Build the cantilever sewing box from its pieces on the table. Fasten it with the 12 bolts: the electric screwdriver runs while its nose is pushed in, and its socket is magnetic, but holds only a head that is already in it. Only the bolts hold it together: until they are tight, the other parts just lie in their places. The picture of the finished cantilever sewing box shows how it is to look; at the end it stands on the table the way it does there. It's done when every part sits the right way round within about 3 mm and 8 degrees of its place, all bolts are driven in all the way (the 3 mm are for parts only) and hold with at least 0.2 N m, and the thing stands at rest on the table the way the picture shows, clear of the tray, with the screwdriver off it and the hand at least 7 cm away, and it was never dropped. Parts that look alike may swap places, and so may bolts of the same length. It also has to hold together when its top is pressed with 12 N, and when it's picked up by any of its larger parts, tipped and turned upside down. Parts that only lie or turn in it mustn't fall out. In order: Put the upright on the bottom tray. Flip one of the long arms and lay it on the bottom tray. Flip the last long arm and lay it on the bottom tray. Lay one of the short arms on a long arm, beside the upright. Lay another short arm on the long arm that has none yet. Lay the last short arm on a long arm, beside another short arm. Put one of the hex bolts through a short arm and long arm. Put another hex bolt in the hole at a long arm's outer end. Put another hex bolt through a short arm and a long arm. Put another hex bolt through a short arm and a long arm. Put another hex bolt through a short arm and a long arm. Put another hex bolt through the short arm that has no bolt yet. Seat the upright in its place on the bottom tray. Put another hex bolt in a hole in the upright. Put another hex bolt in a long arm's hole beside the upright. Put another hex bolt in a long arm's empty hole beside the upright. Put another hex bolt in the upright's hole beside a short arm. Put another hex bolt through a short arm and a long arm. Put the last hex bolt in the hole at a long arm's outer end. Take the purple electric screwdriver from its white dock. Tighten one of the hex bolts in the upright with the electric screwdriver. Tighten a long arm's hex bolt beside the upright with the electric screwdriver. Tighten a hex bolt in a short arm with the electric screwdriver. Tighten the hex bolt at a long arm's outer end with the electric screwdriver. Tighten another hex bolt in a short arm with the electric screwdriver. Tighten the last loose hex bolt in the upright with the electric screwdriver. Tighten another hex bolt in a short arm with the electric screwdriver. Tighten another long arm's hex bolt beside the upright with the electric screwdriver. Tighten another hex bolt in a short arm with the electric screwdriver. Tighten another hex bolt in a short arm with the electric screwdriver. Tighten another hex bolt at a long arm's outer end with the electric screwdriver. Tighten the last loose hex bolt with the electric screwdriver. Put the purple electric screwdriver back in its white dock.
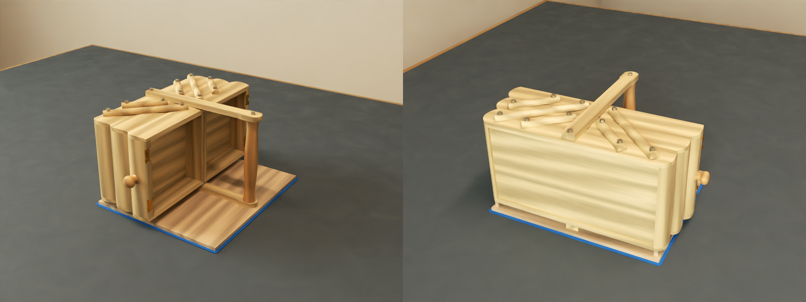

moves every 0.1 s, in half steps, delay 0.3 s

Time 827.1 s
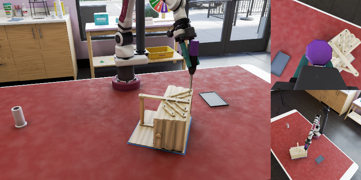C527 R555578455524587456412500452031

R500508500
hold
hold
hold
R500508500
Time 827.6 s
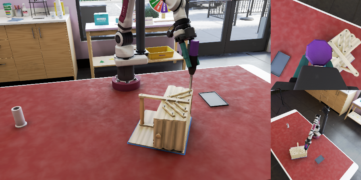C527 R555579455524587456412500452031

hold
hold
hold
hold
R500508500
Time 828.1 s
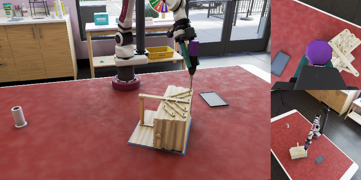C527 R555579455524587456412500452031

hold
hold
hold
R500508500
hold
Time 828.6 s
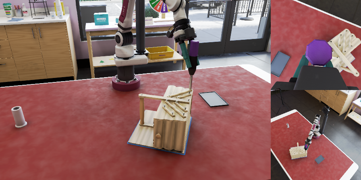C527 R555579455524587456412500452031

hold
hold
hold
hold
R500508500
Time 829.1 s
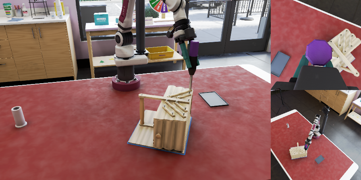C527 R555579455524587456412500452031

hold
hold
hold
hold
R500508500
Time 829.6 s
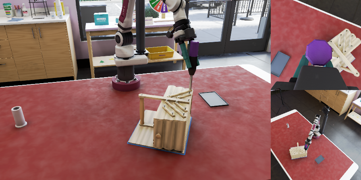C527 R555579455524587456412500452031

hold
hold
hold
hold
hold
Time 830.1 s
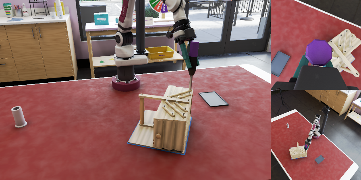C527 R555580455524587456412500452031

hold
hold
hold
hold
hold
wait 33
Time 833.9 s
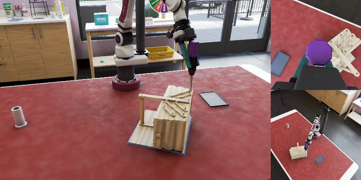C527 R555580455524587456412500452031

hold
hold
R500502500
R498488500
R496476496
R491468482
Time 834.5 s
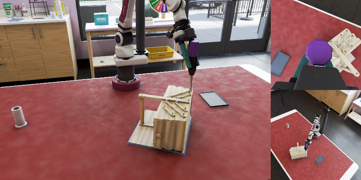C527 R555580455524587456412500452031

R489468468498500500500
R486480461
R486494463
R491502474
R495506484
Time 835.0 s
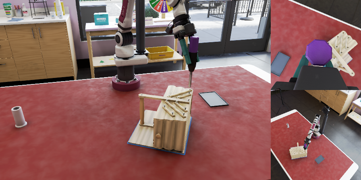C527 R553574452524587456412500452031

R498506494
R500504498
hold
hold
hold
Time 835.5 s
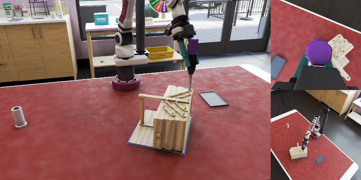C527 R551575446524586456412500452031

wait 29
R500500500
R500504498
R500506498
R500504498
R500502500
R500502500
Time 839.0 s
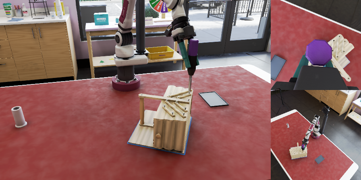C527 R551576446524586456412500452031

R500502502
R500502504
R498502504
R498504504
R498506504
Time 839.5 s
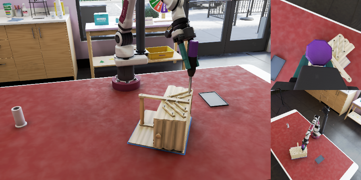C527 R551577446524586455412500452031

hold
R500508502
R500510502
hold
hold
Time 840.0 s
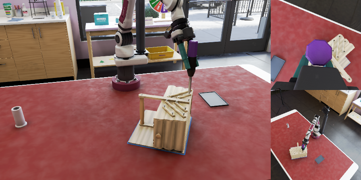C527 R551577446524585454412499452031

R500508502
hold
R500508502
hold
hold
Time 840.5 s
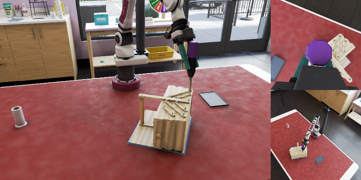C527 R551578446524586455412499452031

R500508502
hold
R500508500
R500508500
hold
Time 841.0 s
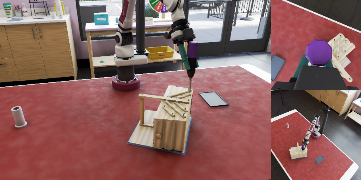C527 R551578446524586455412499452031

R500508500
hold
R500508500
R500508500
hold
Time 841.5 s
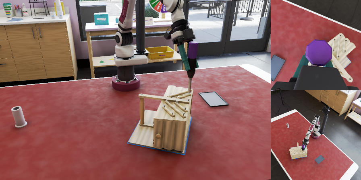C527 R551578446524586455412499452031

hold
R500508500
hold
R500508500
hold
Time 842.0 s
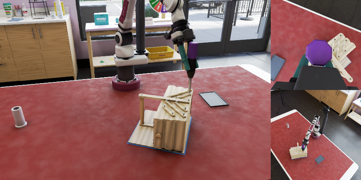C527 R551578446524586455412500452031

hold
R500508500
hold
hold
R500508500
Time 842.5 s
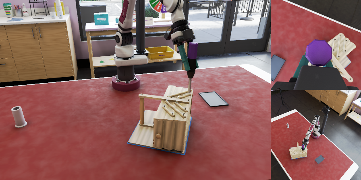C527 R551579446524586455412500452031

hold
hold
R500508500
hold
hold
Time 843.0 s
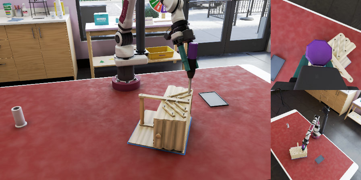C527 R551579446524586455412499452031

R500508500
hold
hold
R500508500
hold
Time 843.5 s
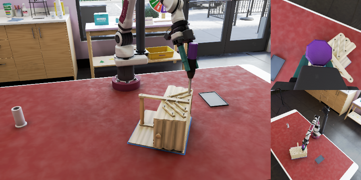C527 R551579446524586455412500452031

R500508500
hold
hold
R500508500
hold
